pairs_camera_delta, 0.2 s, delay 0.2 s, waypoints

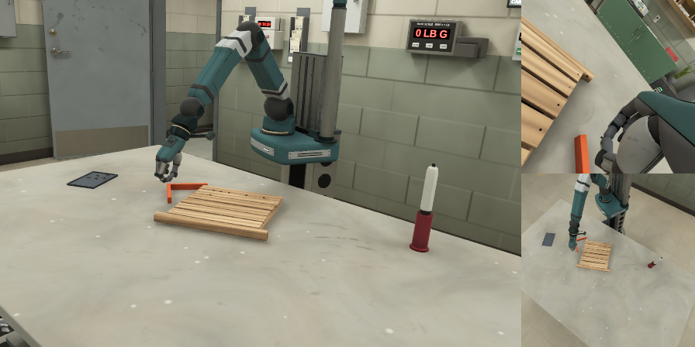R -279 26 1367, -12 94 32, -49 22 -84, 0, tips 18 40 106, 19 53 107, 7 43 69. Base. Camera 501, 6 -95 -29

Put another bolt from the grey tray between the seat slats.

position x=+100 y=+9 z=-8 rotation rx=+0.7 ry=-7.7 rz=-2.9 thumb thumb_x=+0 thumb_y=+1 thumb_z=+0 index index_x=+0 index_y=-2 index_z=-1 middle middle_x=+0 middle_y=+0 middle_z=-1 | base forward=+0 left=+0 turn_left=+0.0
